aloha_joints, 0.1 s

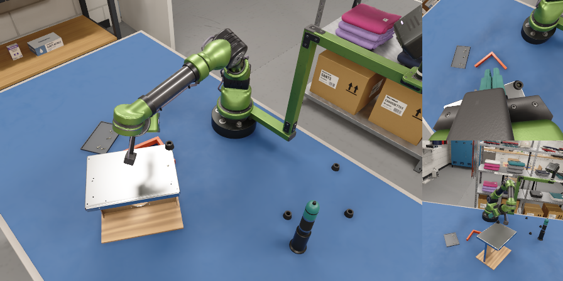R joints -38 38 -40 70 -64 142 75, 382 14 258, -48 -51 -72, -73 68 0, 6. Camera 737 625 913, -49 -49 -72, -72 70 1
[-0.656, 0.670, -0.692, 1.223, -1.119, 2.472, 1.308, 0.07]

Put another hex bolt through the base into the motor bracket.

[-0.734, 0.680, -0.682, 1.216, -1.213, 2.485, 1.231, 0.00]
